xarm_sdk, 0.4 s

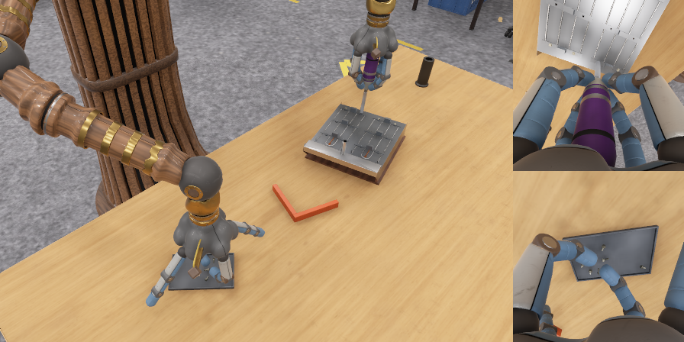R 767 -330 794, 0 0 -100, -100 8 0, 13, tips 0 -16 163, 146 0 158, 0 16 162, -146 0 158. L 654 376 934, 3 -1 -100, -15 -99 1, 20, tips 0 21 177, 22 1 177, 1 -19 176, -17 1 177. Base. Camera 1261 -659 1630, -53 51 -68, 69 72 0
right.set_servo_cartesian([767.0, -330.5, 793.6, 179.7, -0.1, -94.5])
right.set_gripper_position(56)
right.move_thumb(0.0, -16.5, 162.6)
right.move_index(145.8, 0.4, 157.7)
right.move_middle(0.1, 15.9, 162.5)
right.move_ring(-145.7, 0.3, 157.7)
left.set_servo_cartesian([653.9, 375.6, 934.5, 179.4, -1.6, -8.6])
left.set_gripper_position(85)
left.move_thumb(0.0, 20.6, 176.8)
left.move_index(22.1, 0.6, 177.3)
left.move_middle(0.9, -18.5, 176.5)
left.move_ring(-16.9, 0.5, 177.3)
base.move(0.0, 0.0, 0.0)

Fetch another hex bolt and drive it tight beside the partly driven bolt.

right.set_servo_cartesian([767.0, -330.5, 793.8, 179.7, -0.1, -94.5])
right.set_gripper_position(54)
right.move_thumb(0.0, -15.8, 162.6)
right.move_index(146.0, 0.4, 158.0)
right.move_middle(0.1, 16.0, 162.5)
right.move_ring(-145.6, 0.3, 157.8)
left.set_servo_cartesian([656.1, 374.8, 934.6, 179.7, -1.4, -8.7])
left.set_gripper_position(20)
left.move_thumb(3.0, 3.3, 166.8)
left.move_index(-10.9, 2.5, 155.2)
left.move_middle(2.9, 6.1, 159.8)
left.move_ring(2.1, -0.8, 166.4)
